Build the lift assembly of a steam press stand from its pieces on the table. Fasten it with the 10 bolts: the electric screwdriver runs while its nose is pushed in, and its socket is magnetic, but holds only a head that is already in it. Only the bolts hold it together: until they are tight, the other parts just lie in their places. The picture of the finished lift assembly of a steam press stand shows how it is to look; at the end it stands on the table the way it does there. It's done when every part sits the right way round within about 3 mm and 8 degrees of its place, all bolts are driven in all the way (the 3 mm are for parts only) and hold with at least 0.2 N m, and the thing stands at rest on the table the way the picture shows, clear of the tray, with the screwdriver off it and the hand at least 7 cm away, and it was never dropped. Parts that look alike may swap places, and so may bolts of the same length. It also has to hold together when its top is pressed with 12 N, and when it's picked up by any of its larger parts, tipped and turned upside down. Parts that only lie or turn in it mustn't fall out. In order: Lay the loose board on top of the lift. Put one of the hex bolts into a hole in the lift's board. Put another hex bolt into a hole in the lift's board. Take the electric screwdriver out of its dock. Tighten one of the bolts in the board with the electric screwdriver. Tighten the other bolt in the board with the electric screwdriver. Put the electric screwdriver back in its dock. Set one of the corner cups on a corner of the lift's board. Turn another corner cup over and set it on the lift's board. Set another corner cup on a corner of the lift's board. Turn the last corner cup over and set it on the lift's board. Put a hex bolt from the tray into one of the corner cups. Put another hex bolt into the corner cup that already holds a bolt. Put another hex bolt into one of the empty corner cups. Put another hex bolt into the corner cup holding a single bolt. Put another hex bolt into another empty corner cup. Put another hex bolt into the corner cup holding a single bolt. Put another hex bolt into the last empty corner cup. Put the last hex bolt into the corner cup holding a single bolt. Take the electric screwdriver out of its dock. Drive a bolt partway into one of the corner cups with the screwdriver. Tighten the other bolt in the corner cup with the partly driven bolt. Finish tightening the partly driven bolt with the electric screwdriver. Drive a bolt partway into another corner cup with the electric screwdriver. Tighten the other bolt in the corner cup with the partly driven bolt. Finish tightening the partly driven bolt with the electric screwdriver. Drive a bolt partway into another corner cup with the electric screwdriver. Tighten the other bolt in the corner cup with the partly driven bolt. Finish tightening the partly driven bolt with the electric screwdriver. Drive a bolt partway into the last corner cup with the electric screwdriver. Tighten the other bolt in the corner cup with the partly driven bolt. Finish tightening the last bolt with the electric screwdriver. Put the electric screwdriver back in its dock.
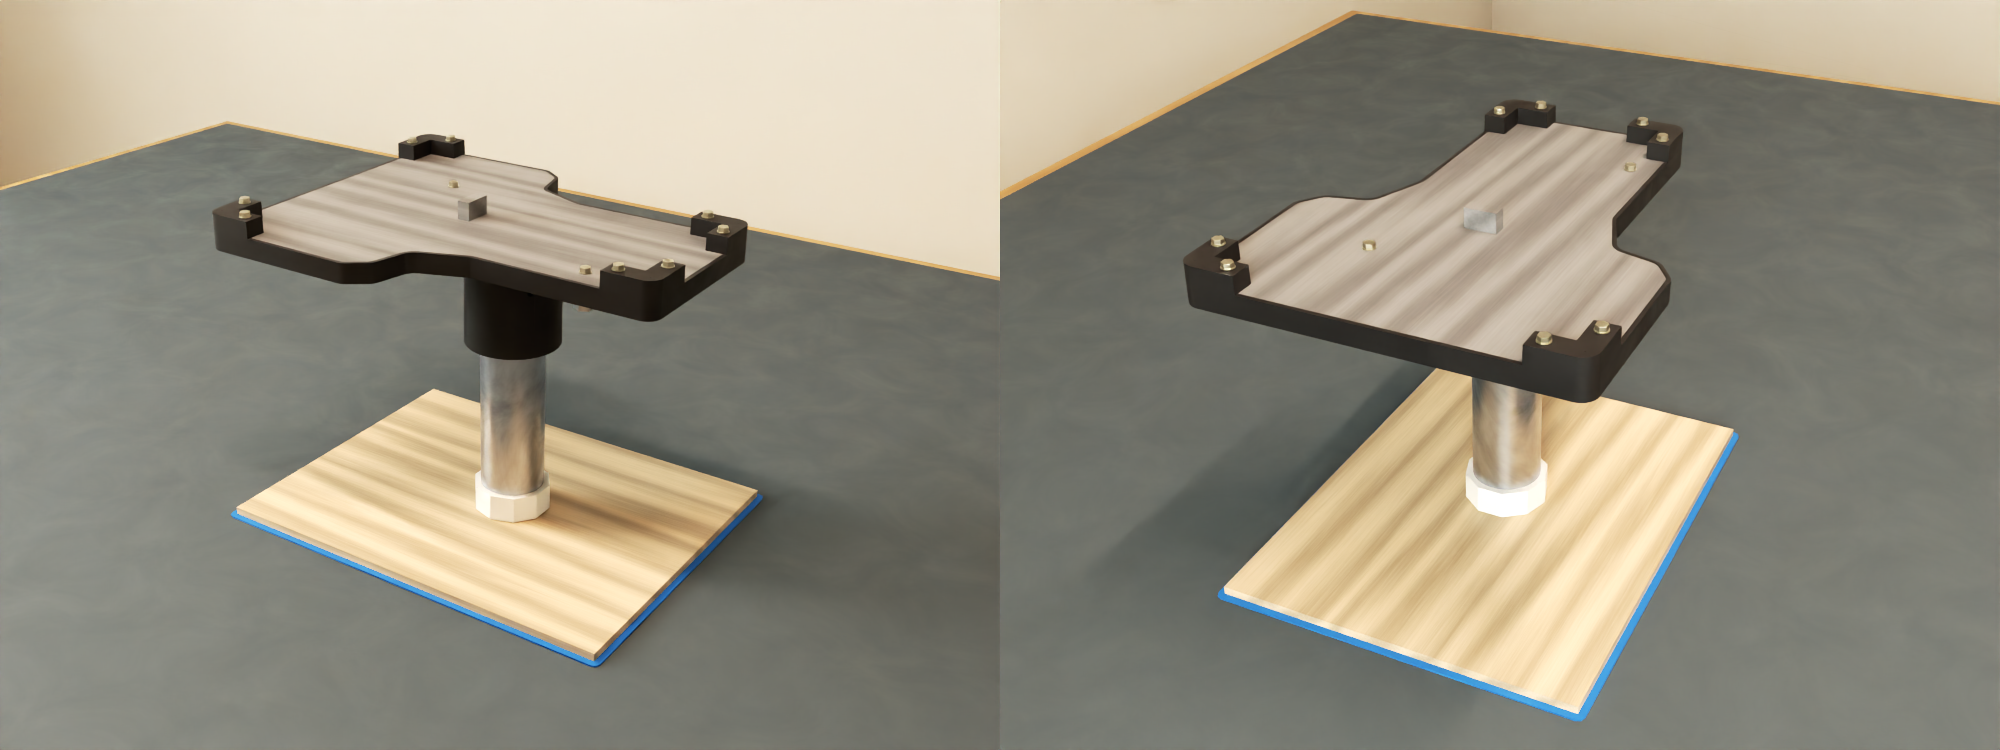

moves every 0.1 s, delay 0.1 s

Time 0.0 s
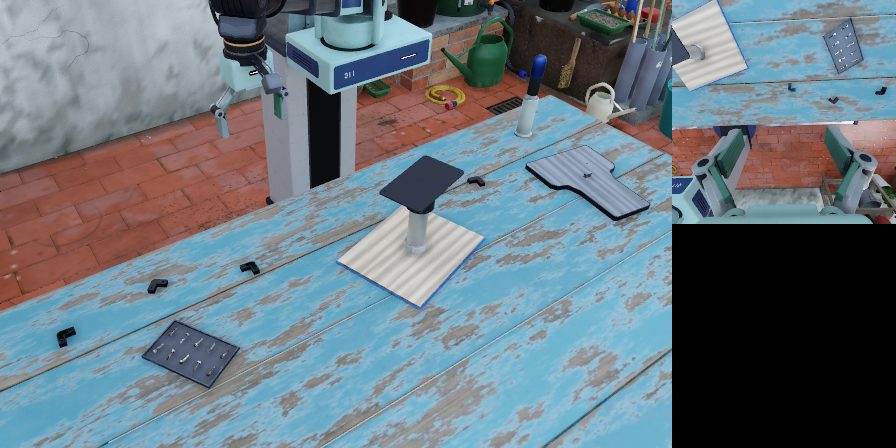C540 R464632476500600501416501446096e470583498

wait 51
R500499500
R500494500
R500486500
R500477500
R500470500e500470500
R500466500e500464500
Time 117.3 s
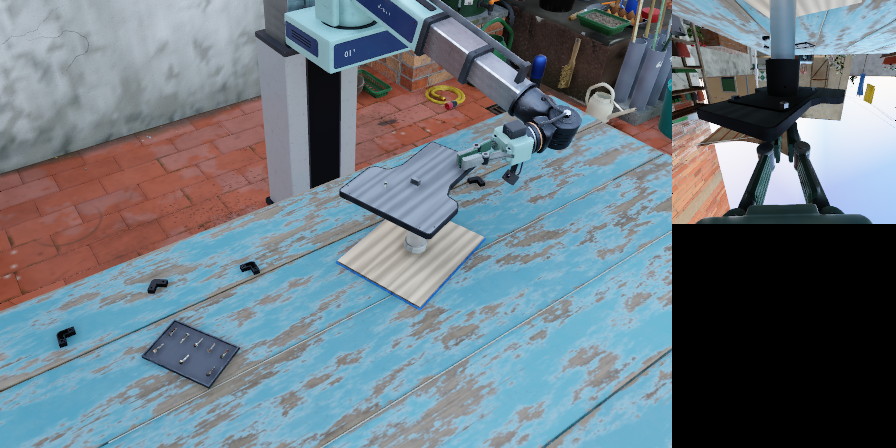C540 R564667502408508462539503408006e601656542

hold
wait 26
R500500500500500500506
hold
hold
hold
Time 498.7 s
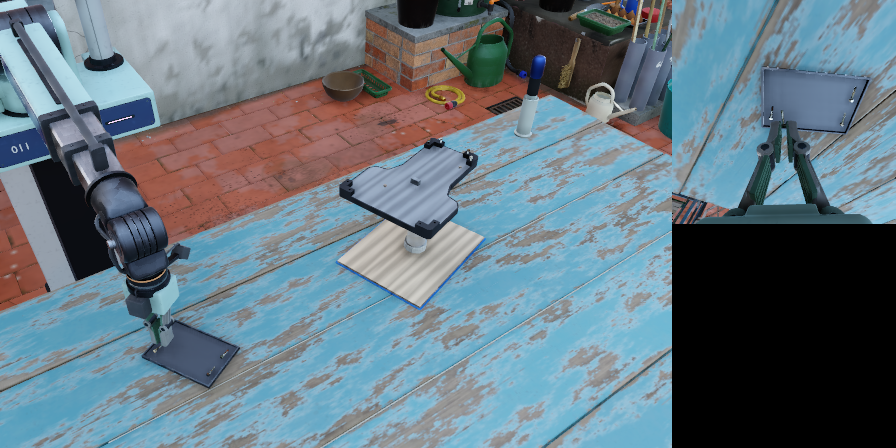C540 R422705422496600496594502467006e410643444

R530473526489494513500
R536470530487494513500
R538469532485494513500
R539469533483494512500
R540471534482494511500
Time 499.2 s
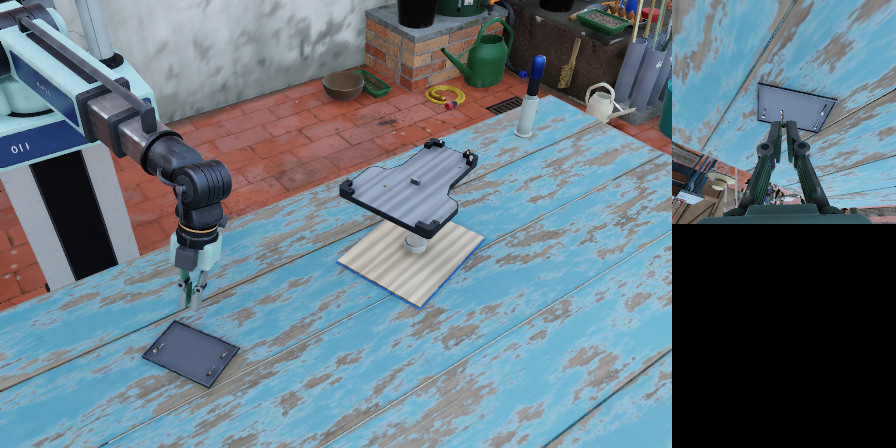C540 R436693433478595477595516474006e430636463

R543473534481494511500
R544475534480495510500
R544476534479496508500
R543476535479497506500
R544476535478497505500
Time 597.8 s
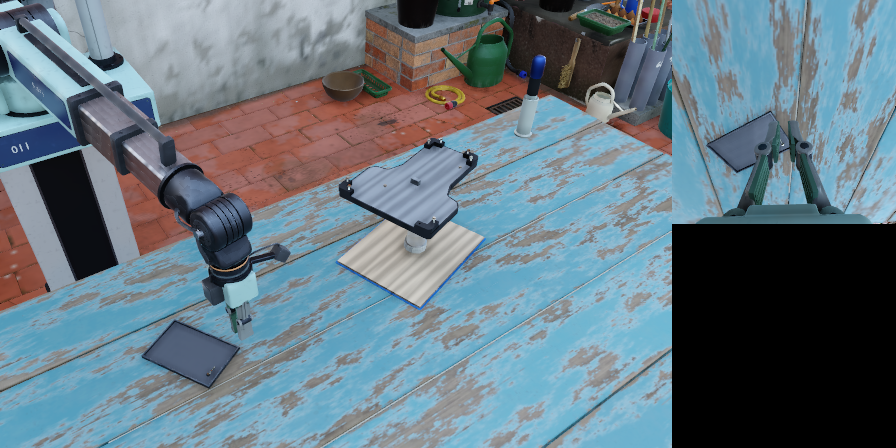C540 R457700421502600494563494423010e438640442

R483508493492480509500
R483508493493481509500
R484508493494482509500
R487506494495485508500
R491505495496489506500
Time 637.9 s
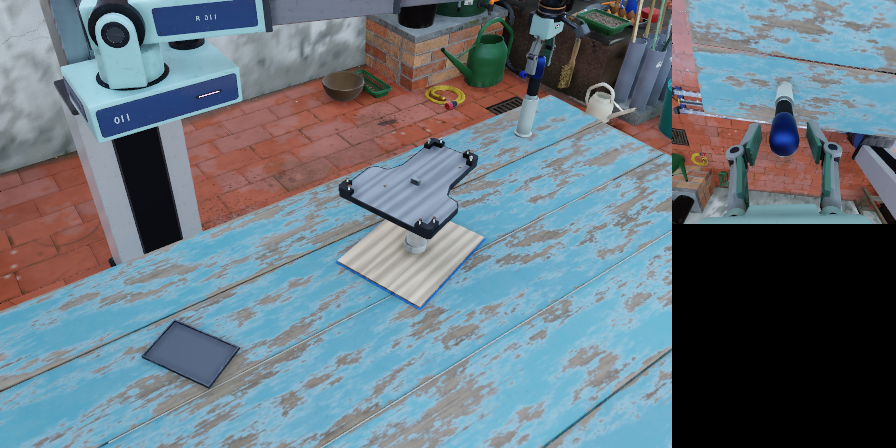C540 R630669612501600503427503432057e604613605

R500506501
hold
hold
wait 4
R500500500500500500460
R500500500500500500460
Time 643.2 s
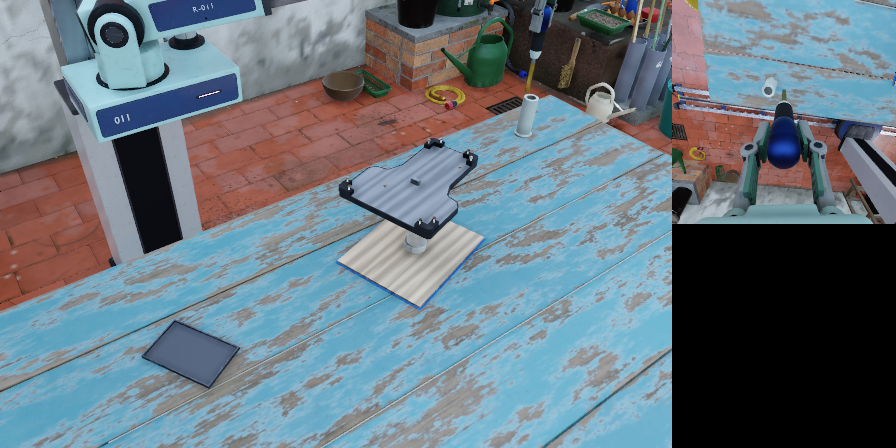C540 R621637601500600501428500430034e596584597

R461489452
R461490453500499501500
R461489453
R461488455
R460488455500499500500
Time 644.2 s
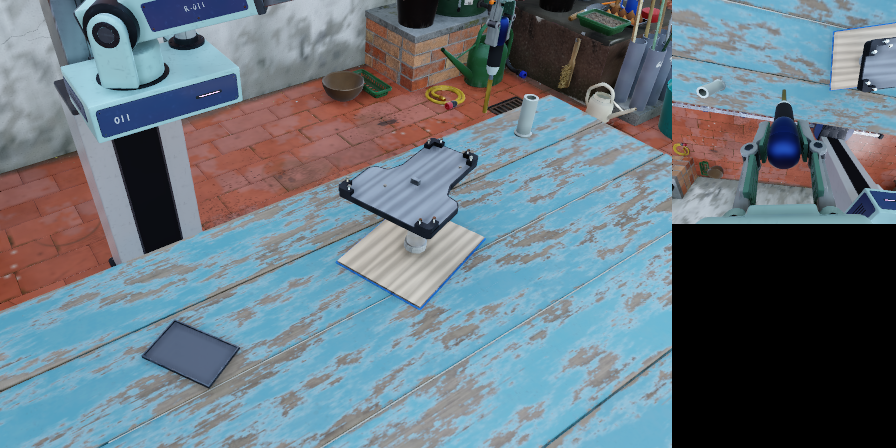C540 R584627559498600502430500429034e560576559

R459487452
R461486453500501500500
R461487455500501500500
R463487456500502500500
R465488456500502500500
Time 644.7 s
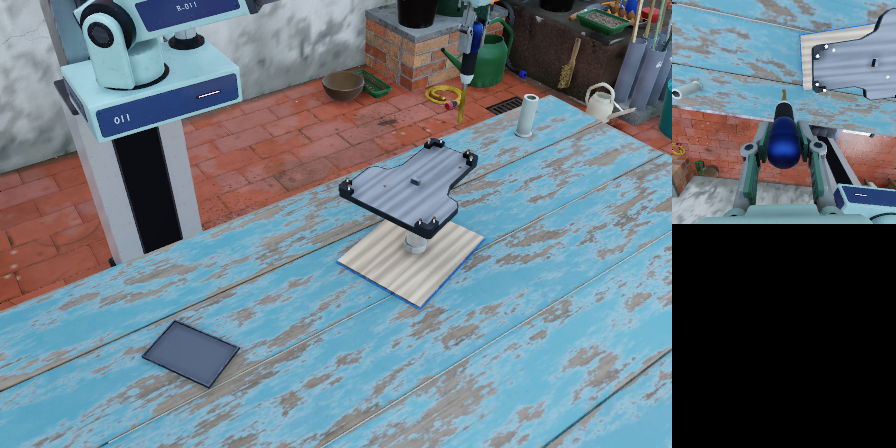C540 R565621537498600502429500429034e542572540

R469490461500502500500
R473493467
R481496477500501500500
R488499485
R495501493
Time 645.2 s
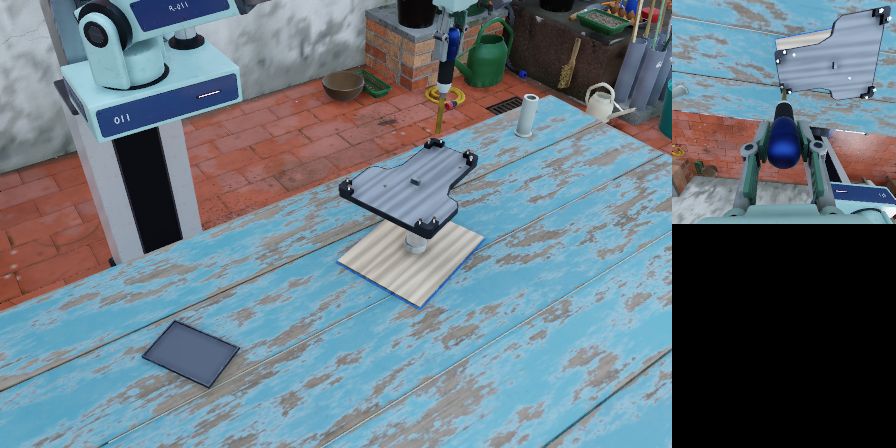C540 R552618521499600503427501431034e529569525

R498501497
hold
R500500500
hold
hold
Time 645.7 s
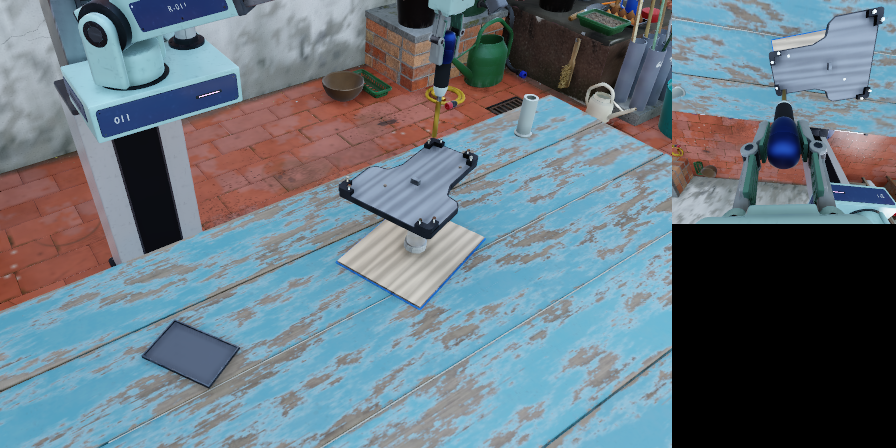C540 R550618519498600503427501431034e528569524

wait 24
R498499501
R497500502
R495501503
R495503504
R495503504
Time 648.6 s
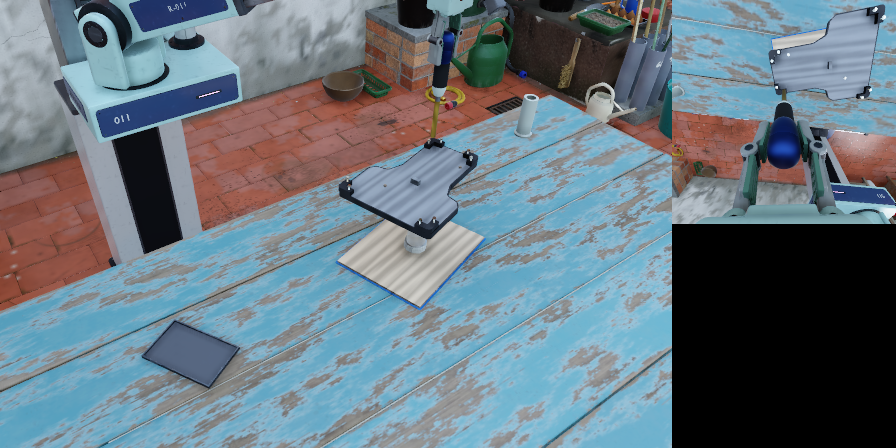C540 R549619519499600503427501431034e527570524

R497503503
R498503501
R500502500
R500502500
hold
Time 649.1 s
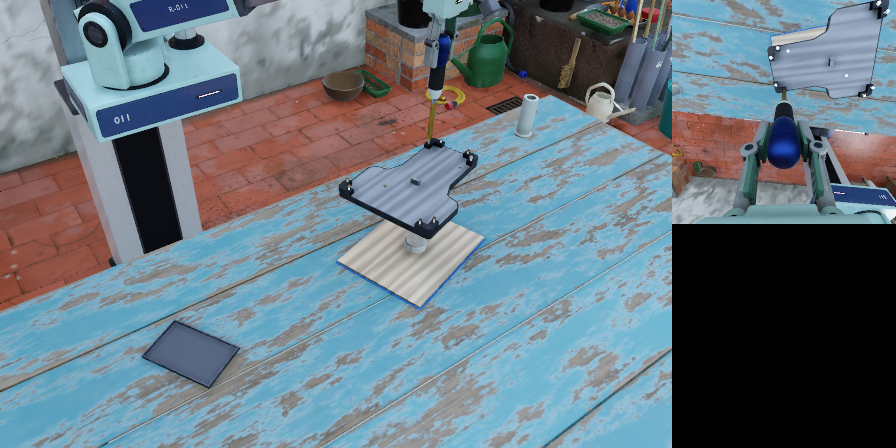C540 R548621521499600503427501431034e526572525

R499501500
hold
hold
R500501500
hold
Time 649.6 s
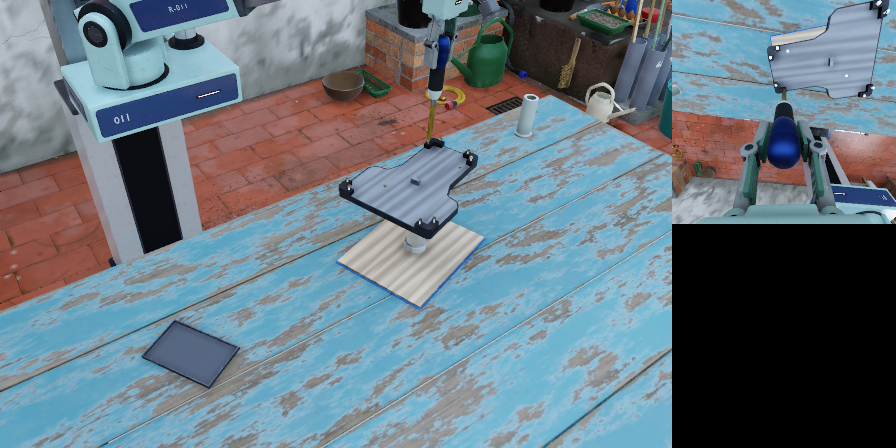C540 R548621521499600503427501431034e526572525

R501501501
R501502501
hold
R501502500
R501502500
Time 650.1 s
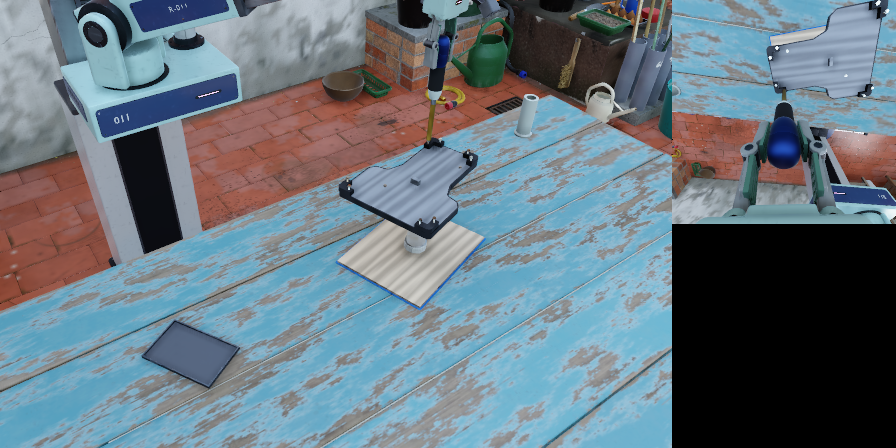C540 R548621521498600502427500431034e526572526

R501503500
hold
R501503500
R501504500
hold
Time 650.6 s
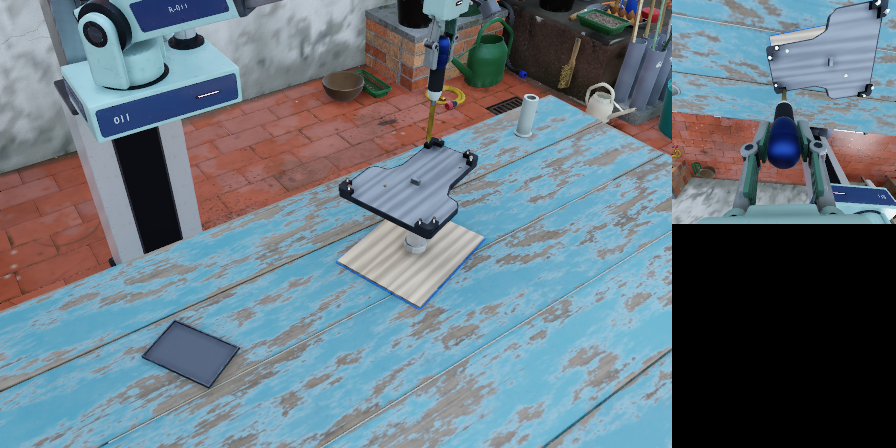C540 R548621520498600502427500431034e526572525

hold
R501503501
R500503501
hold
R501503500
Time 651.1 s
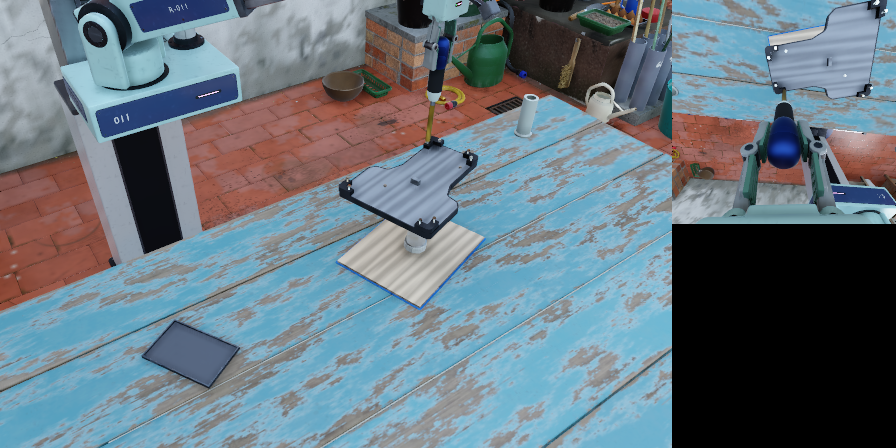C540 R548622520497600502427499432034e526573526

hold
R503503500
R503503501
hold
R502504502
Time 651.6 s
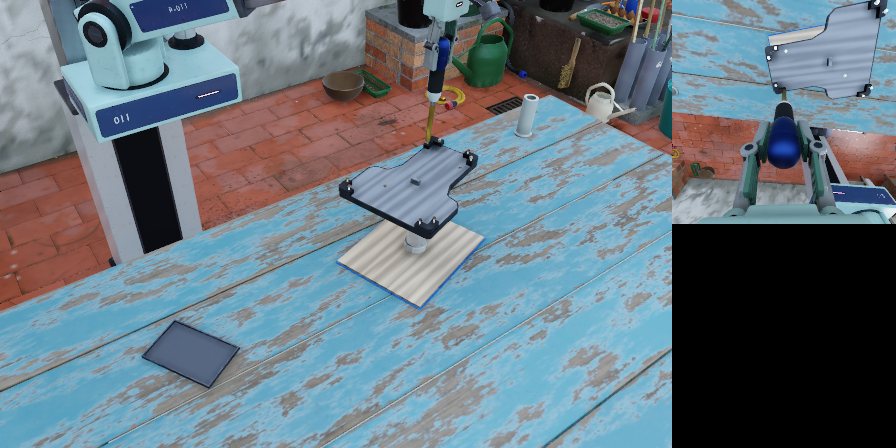C540 R548622520497600502427499432034e527573525

hold
R501504502
hold
R501504501
hold
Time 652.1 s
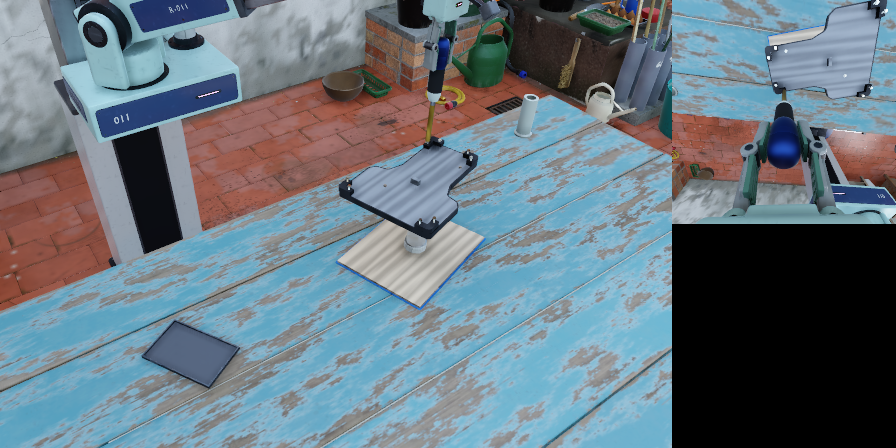C540 R548622520497600501427499432034e527573526

R501504500
hold
R502504501
hold
hold
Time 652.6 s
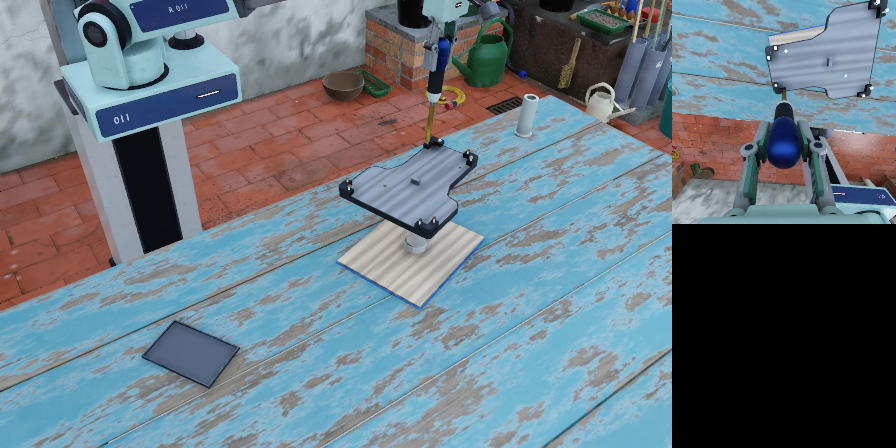C540 R548622520497600502427499432034e527573526

hold
R501505501
R501504501
hold
hold
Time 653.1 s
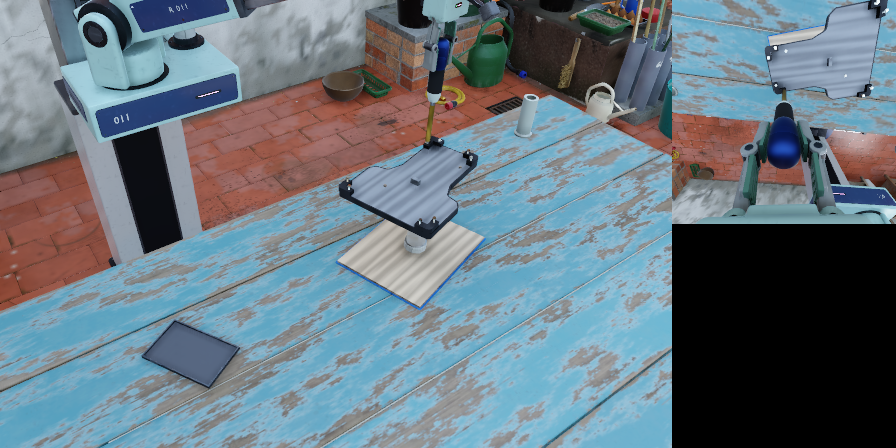C540 R548622520497600501427499432034e527573526

hold
hold
hold
hold
hold
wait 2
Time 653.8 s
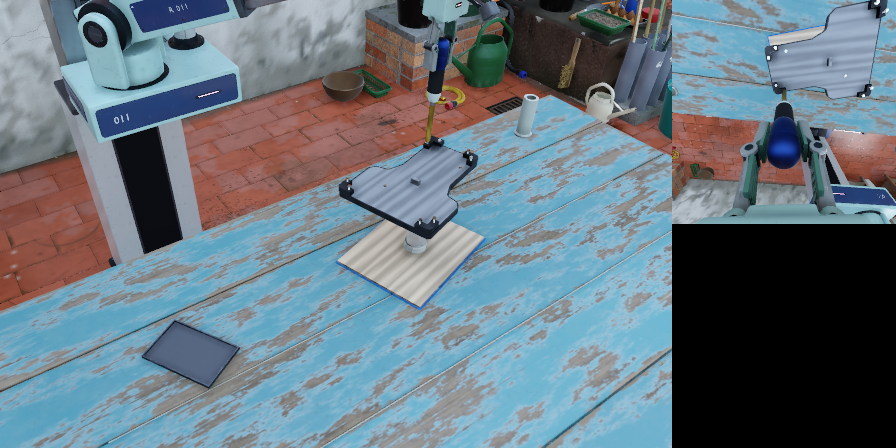C540 R548622520497600502427499432034e527573526

R501502501
R501501501
R501500501
R502500501
R502500501
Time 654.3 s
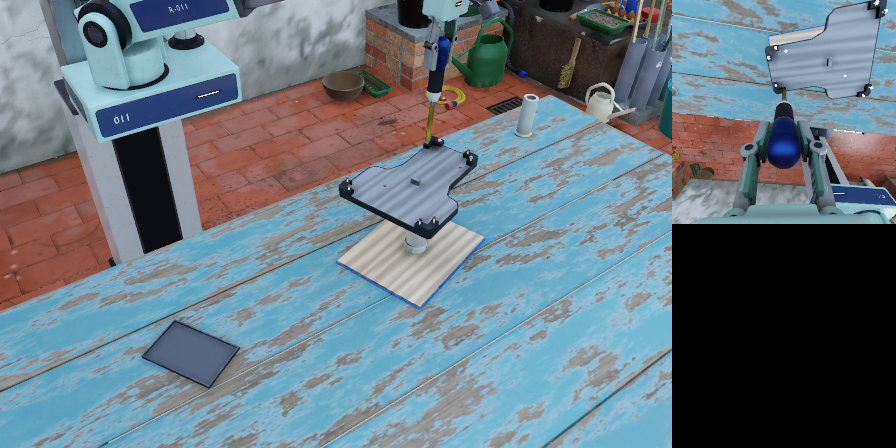C540 R548622520497600502427499432034e526573526

R502500501
R501500501
hold
hold
hold
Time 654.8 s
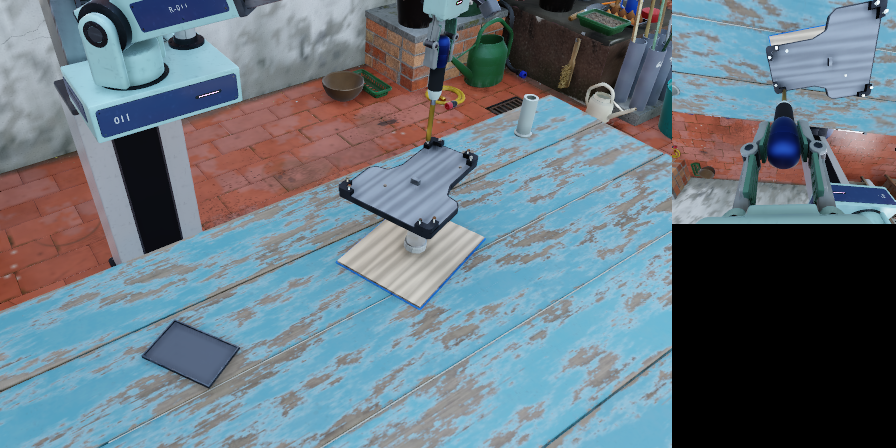C540 R548621521497600502427500431034e526572526

hold
hold
hold
hold
hold
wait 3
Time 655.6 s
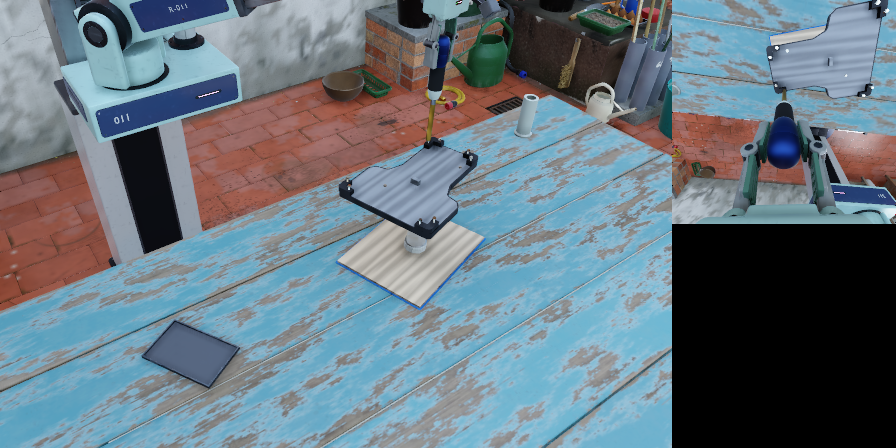C540 R548621521498600502427500431034e526572525

hold
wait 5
R502501501
hold
R502502501
R502502501
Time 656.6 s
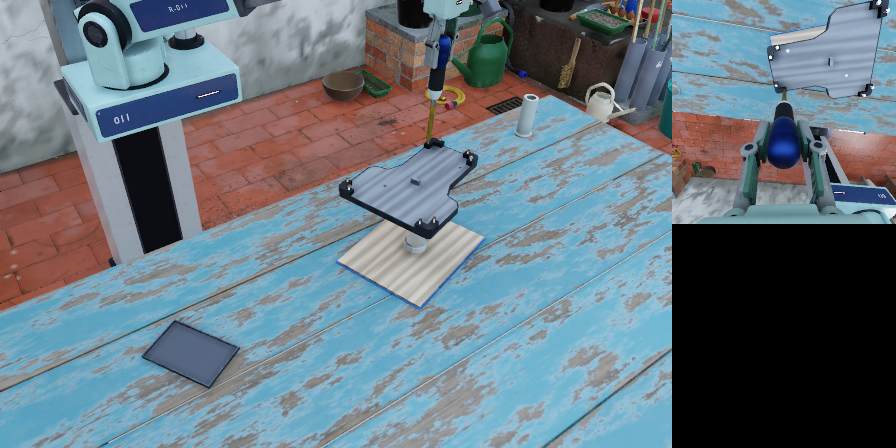C540 R548621521498600502427500431034e527572526

R502501501
R502501501
R502502501
hold
R501504500
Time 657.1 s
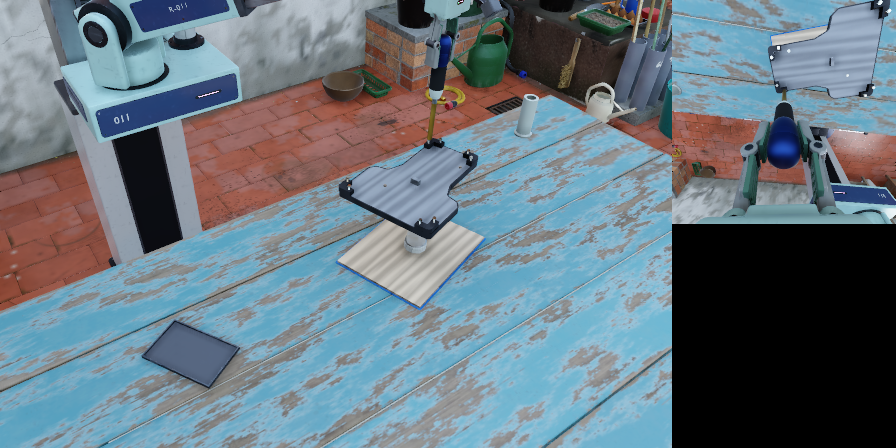C540 R549621521498600503427500431034e527572526

R500504500
R500504500
R500504500
hold
R500504500
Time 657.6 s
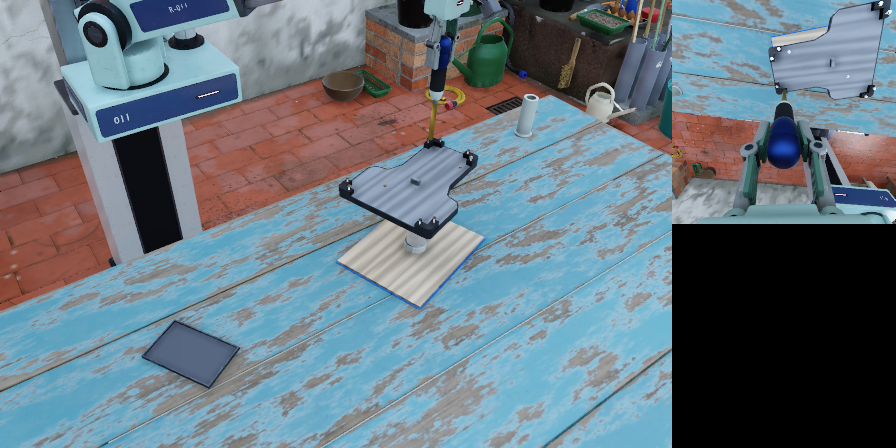C540 R549622521498600502427500431034e527572526

hold
hold
R501503499
hold
hold
hold
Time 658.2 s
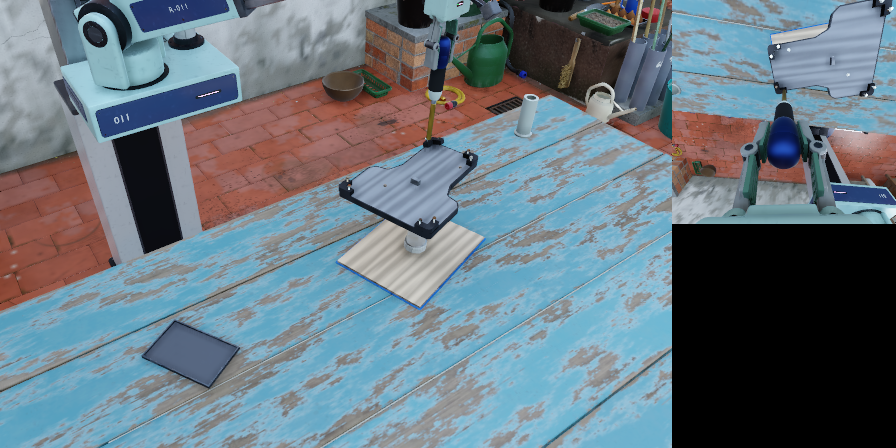C540 R549622521497600503427500431034e527573525

R502503500
R502504501
hold
hold
hold
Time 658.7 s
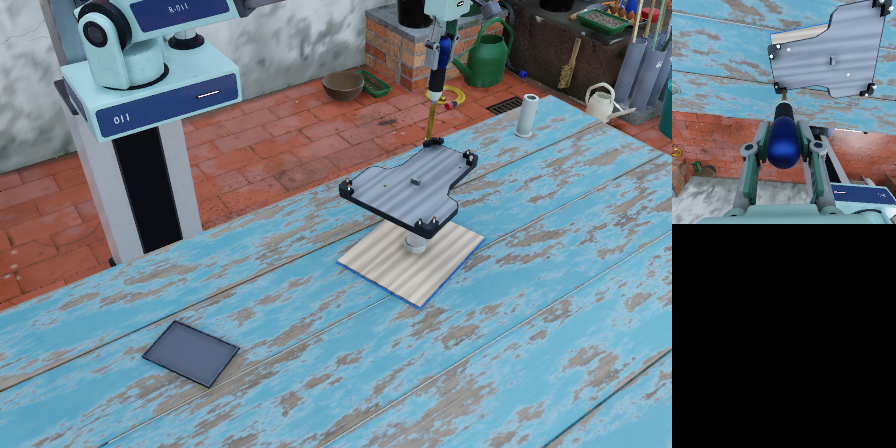C540 R549622521497600503427500431034e527573526

R501504500
hold
hold
hold
hold
